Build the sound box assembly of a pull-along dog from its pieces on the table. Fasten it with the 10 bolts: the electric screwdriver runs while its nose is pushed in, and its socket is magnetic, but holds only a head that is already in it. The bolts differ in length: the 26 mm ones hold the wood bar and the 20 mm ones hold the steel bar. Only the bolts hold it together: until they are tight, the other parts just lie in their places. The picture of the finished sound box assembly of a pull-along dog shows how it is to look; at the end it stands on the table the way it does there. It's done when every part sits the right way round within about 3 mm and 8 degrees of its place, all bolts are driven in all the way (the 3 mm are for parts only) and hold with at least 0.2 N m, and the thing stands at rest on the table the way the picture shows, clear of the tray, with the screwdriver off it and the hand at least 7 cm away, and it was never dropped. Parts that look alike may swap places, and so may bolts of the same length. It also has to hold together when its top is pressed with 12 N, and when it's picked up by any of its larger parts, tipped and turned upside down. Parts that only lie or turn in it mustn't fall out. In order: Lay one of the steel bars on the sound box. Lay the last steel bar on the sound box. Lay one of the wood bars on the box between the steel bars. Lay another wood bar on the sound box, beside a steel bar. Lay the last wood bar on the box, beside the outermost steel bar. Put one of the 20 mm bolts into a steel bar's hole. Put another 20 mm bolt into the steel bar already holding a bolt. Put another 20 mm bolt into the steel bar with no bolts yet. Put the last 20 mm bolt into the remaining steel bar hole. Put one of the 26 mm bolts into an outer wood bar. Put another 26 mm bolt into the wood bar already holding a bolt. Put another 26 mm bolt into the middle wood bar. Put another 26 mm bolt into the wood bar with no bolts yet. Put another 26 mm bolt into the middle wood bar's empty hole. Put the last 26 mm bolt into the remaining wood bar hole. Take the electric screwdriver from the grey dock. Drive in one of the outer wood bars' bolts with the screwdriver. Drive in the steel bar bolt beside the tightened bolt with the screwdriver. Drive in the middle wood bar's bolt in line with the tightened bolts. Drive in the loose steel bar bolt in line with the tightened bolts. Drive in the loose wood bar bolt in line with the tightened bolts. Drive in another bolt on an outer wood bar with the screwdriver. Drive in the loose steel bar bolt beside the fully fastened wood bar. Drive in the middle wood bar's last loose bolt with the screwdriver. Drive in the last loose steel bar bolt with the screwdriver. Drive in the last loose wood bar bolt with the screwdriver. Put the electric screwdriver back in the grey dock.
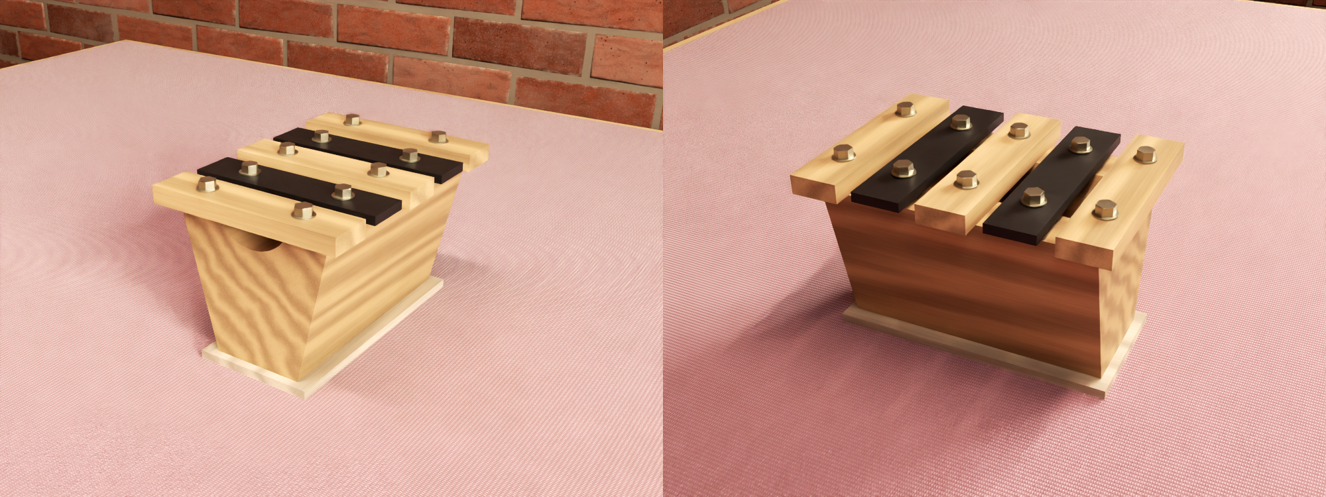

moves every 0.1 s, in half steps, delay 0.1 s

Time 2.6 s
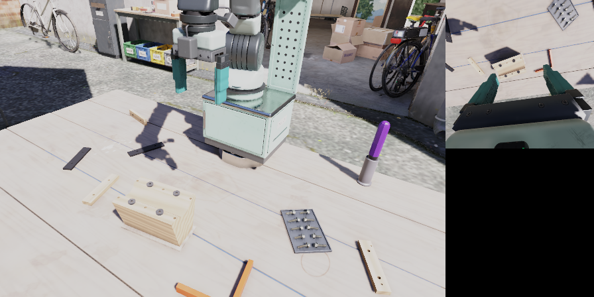C532 R494558397500600500584500445094e516465467

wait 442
R498502502500500500460
R492506504502500498460
R480514509504502498460
R459524519506504496460
R443536530510506494500
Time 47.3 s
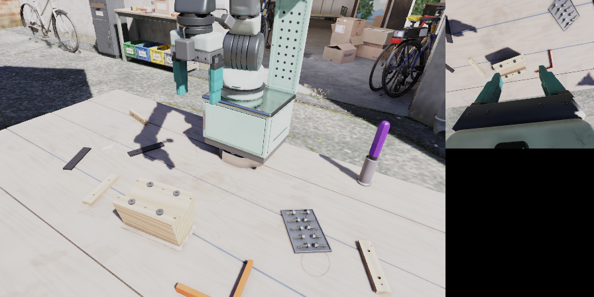C532 R492560398501600501584500445070e516465466

R431544538512508490500
R424550543514508491500
R422554549514508491500
R424558553514508491500
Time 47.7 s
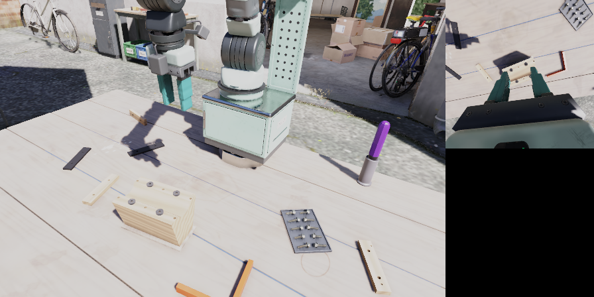C532 R478568405507599509581499441044e509467460

R428562557514510489500
R432564558514510489500
R436562562514508491500
R438560566514508491500
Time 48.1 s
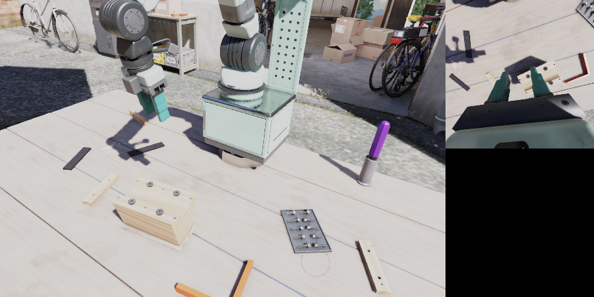C532 R463581417516597518576499436044e498473452

R441558568512508488500
R445558570512508488500
R449560572514508489500
R453564574514508489500
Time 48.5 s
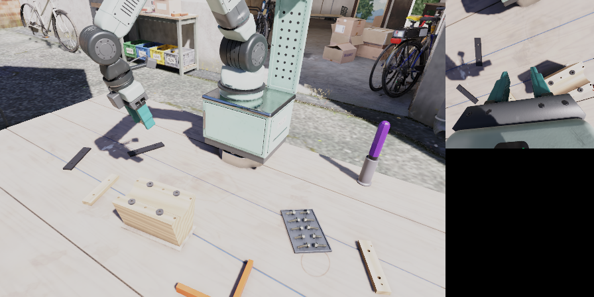C532 R451593431526593526573499431044e485481447

R457566578512508488500
R461568579512508488500
R467568579512508488500
R473568579512508488500
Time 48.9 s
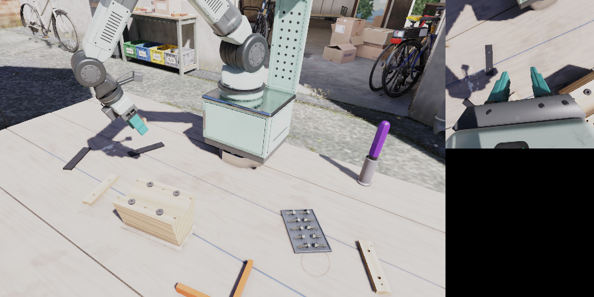C532 R443607447536588532568499427044e470492444

R477568579512508488500
R479570583512510488500
R483574587510508488500
R489574586510508488500
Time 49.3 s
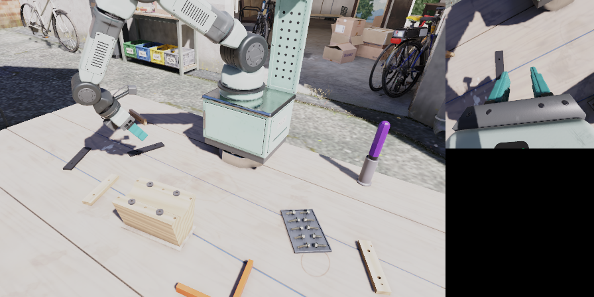C532 R438621464546581537563500423044e456506446

R493570578510508488500
R493566570510508488500
R496556554506506490500
R497542536504502494500
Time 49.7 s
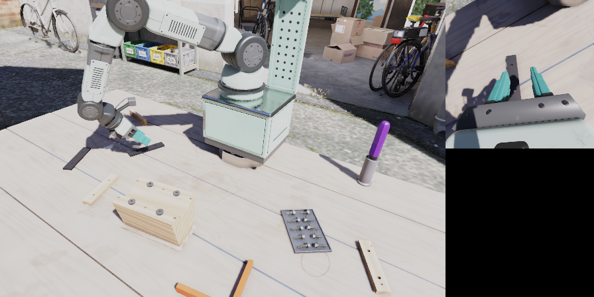C532 R436636481555573540559500419044e444522450

R499526520
R500514508502500500500
R500506502
hold
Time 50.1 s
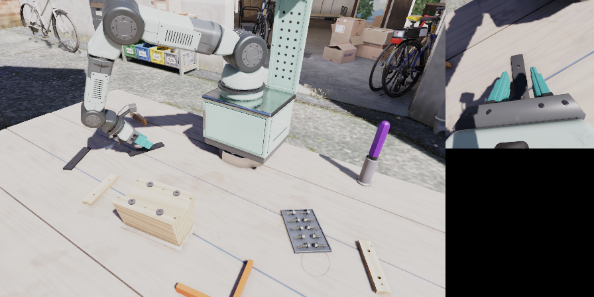C532 R436643486558571541558500418044e440530452

hold
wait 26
R500502500
R498506502
R498512502
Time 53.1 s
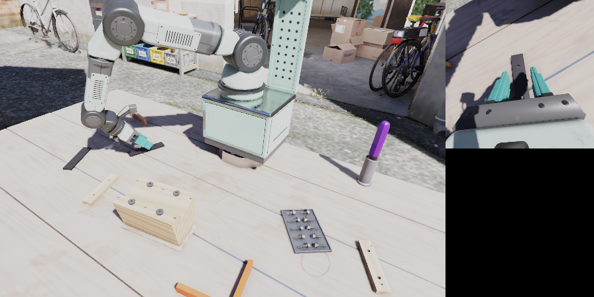C532 R436643486558571541557500418044e440530452

R498516502
R500516500
R500512500
R500508500
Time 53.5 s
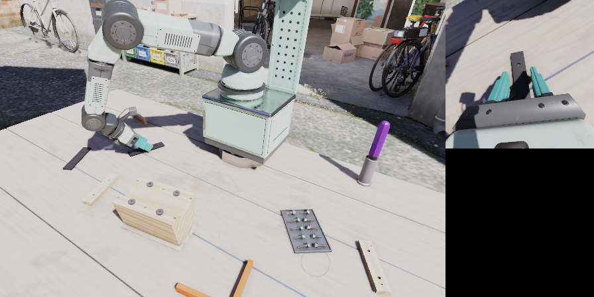C532 R436646486558571541557500418044e440532453

hold
hold
R500500500500500500476
hold
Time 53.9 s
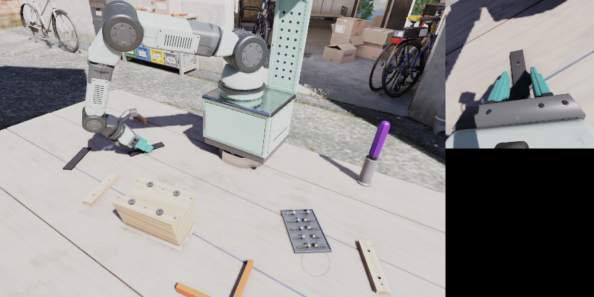C532 R436647486558571541557500418044e439533453

hold
hold
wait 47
R500496500
R500492500
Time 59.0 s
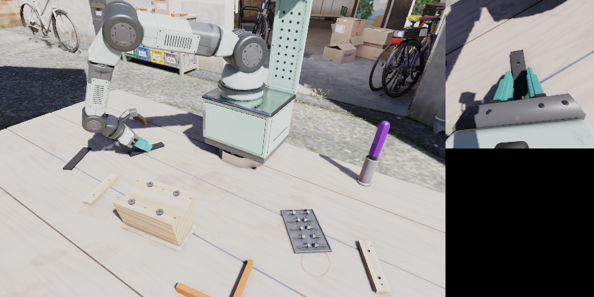C532 R436647486558571541557500418030e439533452

R498482500498500502500
R496470496496498506500
R492464490489494514500
R489464482481488523500
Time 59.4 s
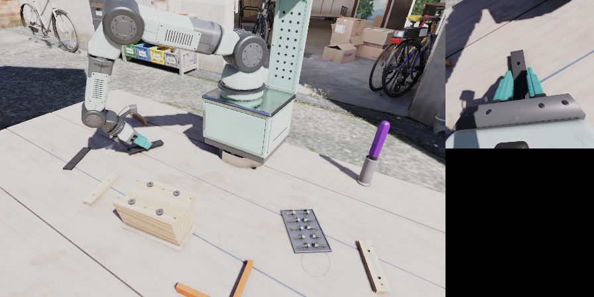C532 R435643485555573540558500419030e440529453

R487466476471486533500
R485468467464482541500
R485470463460480545500
R487472462456480544500
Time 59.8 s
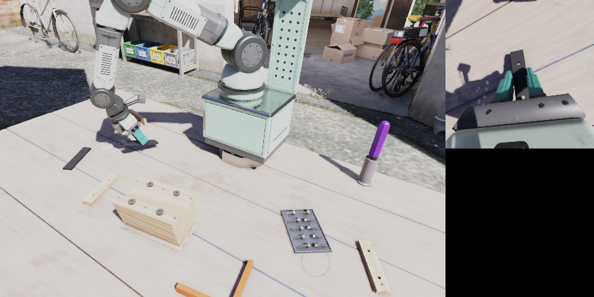C532 R432636480530591527567500426030e447511456

R487474460452480542500
R487480460453480538500
R487482460453480536500
R487484460451480536500
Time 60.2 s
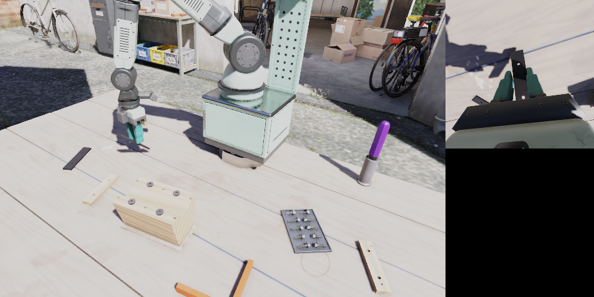C532 R430631472498600498578500437030e453495474

R489488460449480534500
R490494458445480534500e493560700
R490498458445480530500
R491504460447482526500
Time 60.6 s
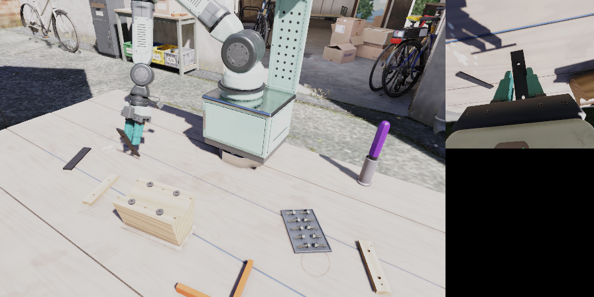C532 R428630463477590462586500449030e453499509

R493508468457486520500
R495512478469490515500
R496514488482494509500
R500512494490498504500
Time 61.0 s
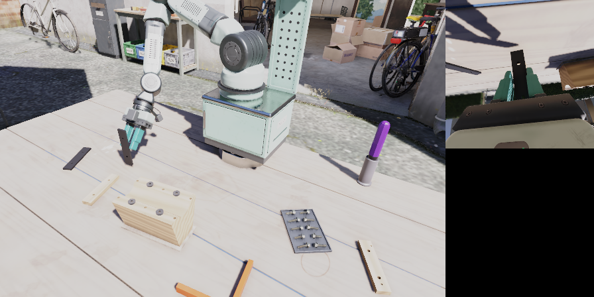C532 R426631458471573438590500457030e455520538

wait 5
R500500500
hold
hold
hold
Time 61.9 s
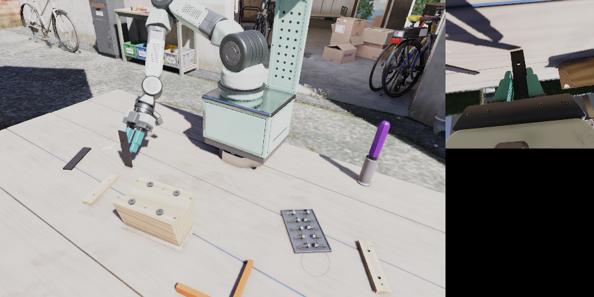C532 R426633457470571436591500458030e456526542

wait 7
R500502500
R500504500
R500506500
R500506500
R500506500
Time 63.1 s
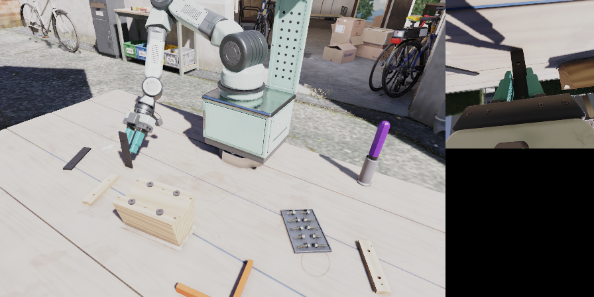C532 R426634457470571436591500458030e455527542

R500506500
hold
R500500502
hold
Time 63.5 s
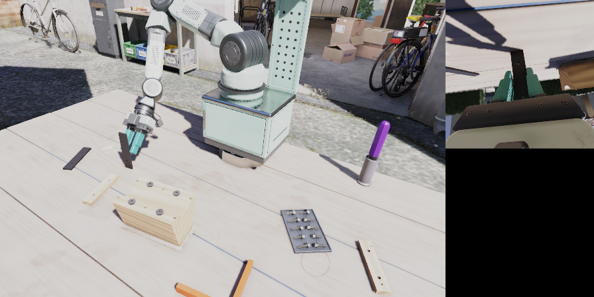C532 R426634457470570436591500458030e455528543

hold
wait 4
R500500500500500500524
hold
hold
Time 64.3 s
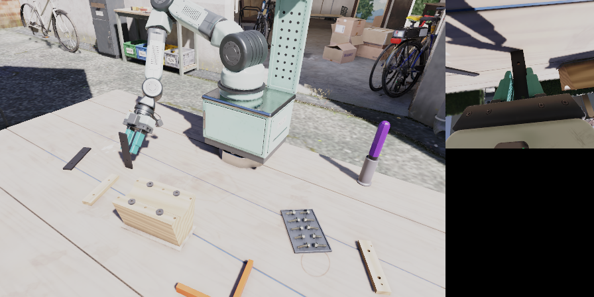C532 R426634457470571436591500458030e455528543

hold
hold
hold
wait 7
R502500500502500500500
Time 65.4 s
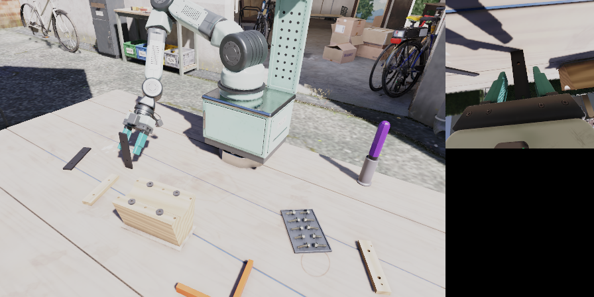C532 R426634457470571436591500458054e455528543

R502500500506500498500
R500500500512500494500
R498500500522500489500
R498500498535500485500
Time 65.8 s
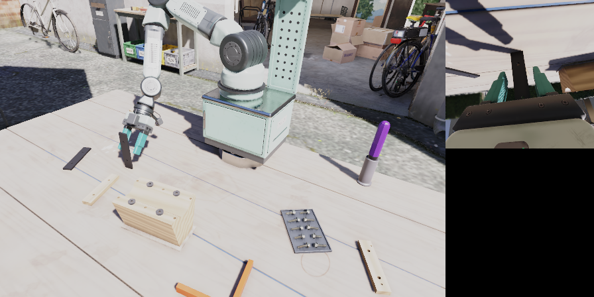C532 R427634457472575440591500458054e453524538

R498500496545500482500
R498500496553500478500
R496498496553500476500
R496496496551500478500
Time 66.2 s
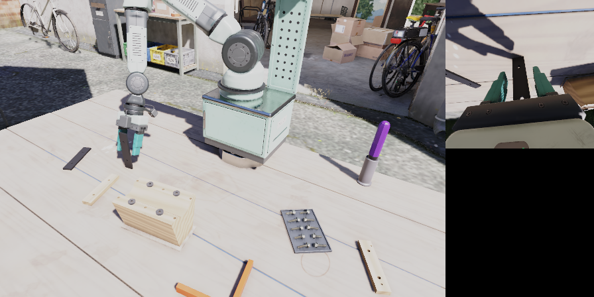C532 R426635457485593467591500458054e448505506

R496496496553500478500
R496496494557500476500
R496496494561500474500e532524331
R496500496563500472500
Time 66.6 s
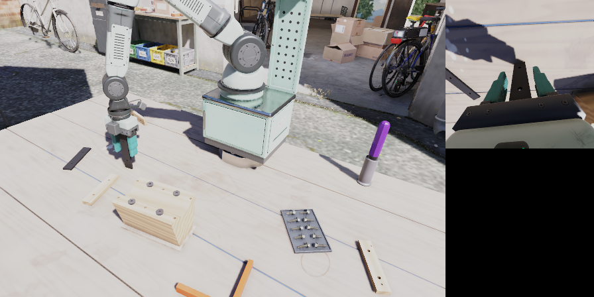C532 R426634455502600502591499458054e452499468

R496502496563500474500
R498502496561500474500
R498502496559500476500
R498502498551500478500
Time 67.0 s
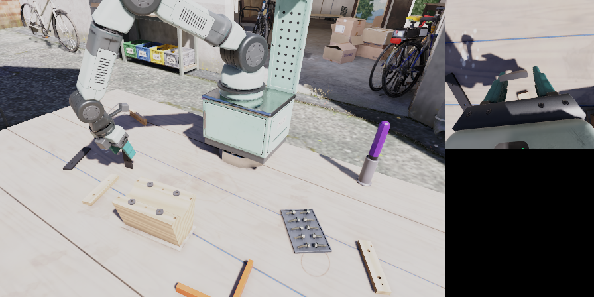C532 R425634454521588543591500458054e455511442

R498502496541500483500
R500502500526500489500
R500502500514500495500
R500502500
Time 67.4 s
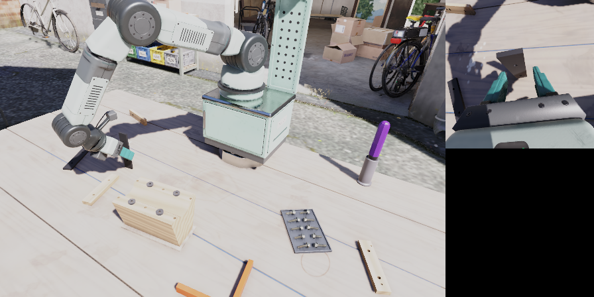C532 R425634453529572563591500457054e454526432

hold
hold
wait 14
R500500500500500498466
hold
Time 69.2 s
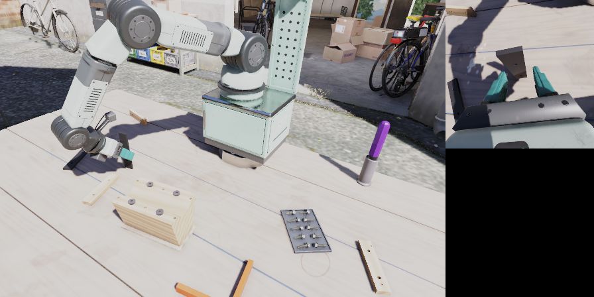C532 R425634453530571564591500458054e454527431

hold
hold
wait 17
R500498500
R500492500
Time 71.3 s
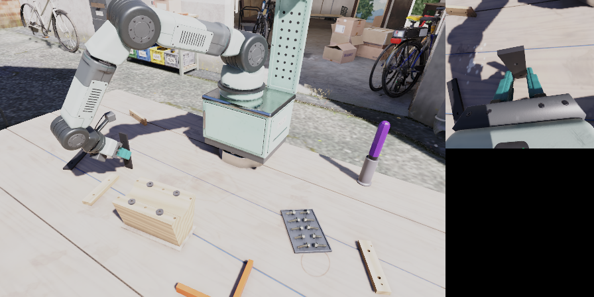C532 R425634453530571564591499458030e454527431

R504482496496500502500
R507470486492500506500
R515458467480500509500
R524450445470500513500
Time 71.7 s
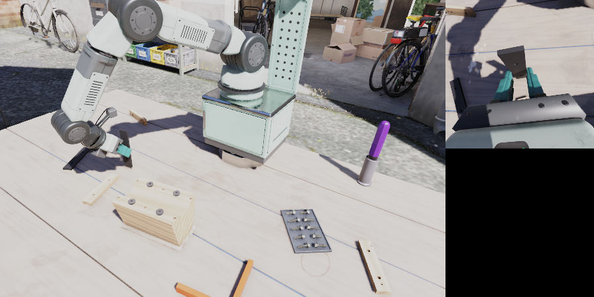C532 R426630451528574561591500458030e455523432

R531448431457500518500
R535448423451500522500
R537448421447498522500
R537448415447498522500
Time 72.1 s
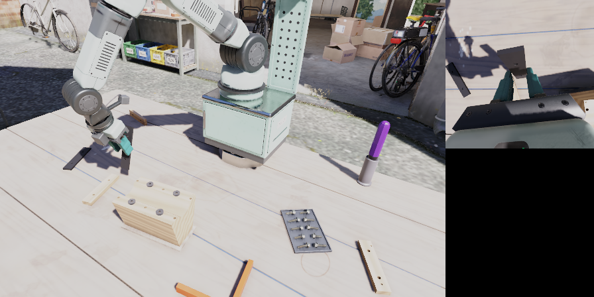C532 R432620437516592535591500458030e464502438

R539450415445500522500
R539452417445500524500
R541462419445500524500
R541478419445498522500
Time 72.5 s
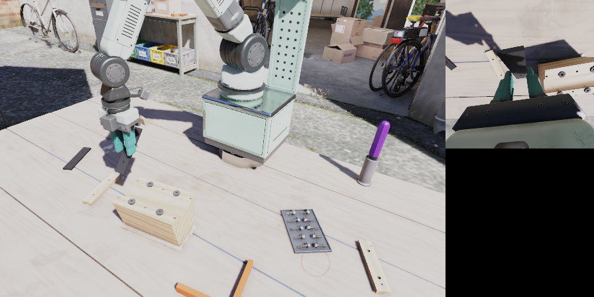C532 R440610419498600497591501459030e475485449

R541500417443498524500
R543518416441500524500
R545526418443500522500
R543526424447500520500
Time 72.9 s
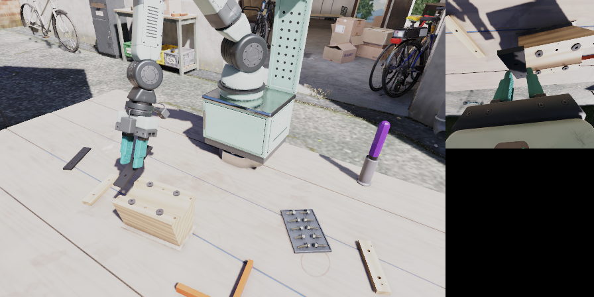C532 R448611402480589458591501459030e472483458

R536526439459498517500
R526528457470500511500
R515524475482500505500
R504516488
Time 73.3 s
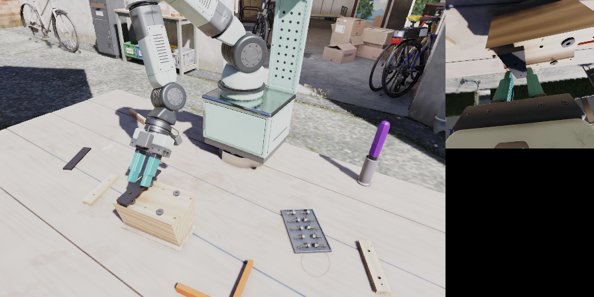C532 R454616391471572437591500459030e458496456

R500508496
hold
hold
R500500500498500502500
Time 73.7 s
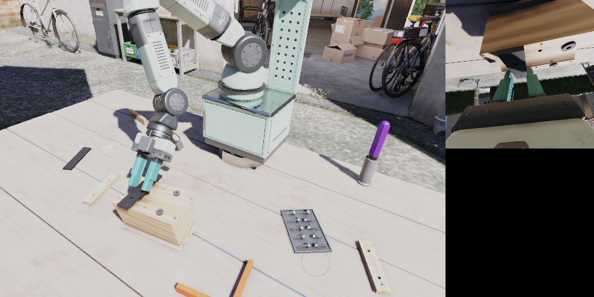C532 R455617390471571436591500459030e455500454

hold
hold
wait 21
R500500502500498500500
R500502500
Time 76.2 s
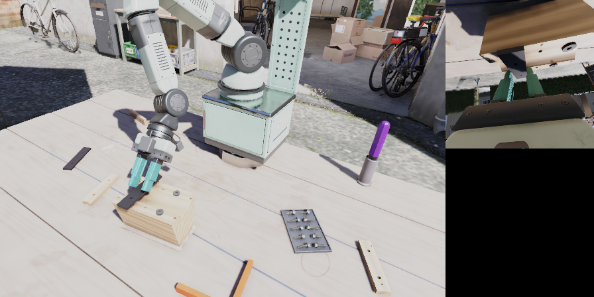C532 R455618390471570435591500459030e455501454

R498504500500498500500
R500506500
hold
hold
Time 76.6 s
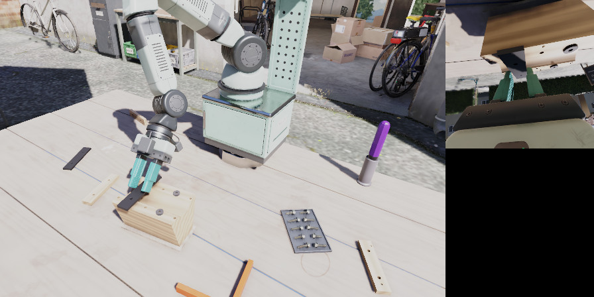C532 R454618390472570435592500460030e454502454

R500500500
hold
hold
hold
hold
hold
hold
hold
hold
hold
hold
hold
hold
hold
hold
hold
hold
hold
hold
hold
hold
R500500498
hold
hold
R500500498
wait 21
R500500500500500500514
R500500500500500500508
